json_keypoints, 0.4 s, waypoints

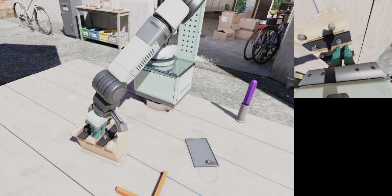R 493 10 136, 1 -35 -94, 100 5 0, 14. Camera 817 419 596, -72 -45 -53, -55 84 2
{"arm": {"points": [491.0, 52.1, 248.7, 475.8, 9.0, 136.5, 509.4, 10.7, 136.4]}}

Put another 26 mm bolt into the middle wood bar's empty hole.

{"arm": {"points": [490.9, 52.1, 248.9, 468.4, 8.6, 136.7, 516.9, 11.0, 136.5]}}
